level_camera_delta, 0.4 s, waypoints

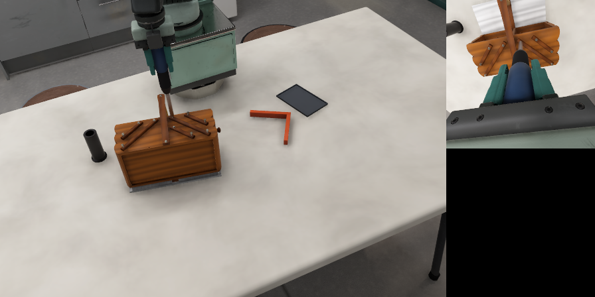R -200 592 896, 1 100 -1, 99 -1 17, 34. Camera 920, -5 70 71, 100 8 0

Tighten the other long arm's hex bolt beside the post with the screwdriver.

R500504500500500500467
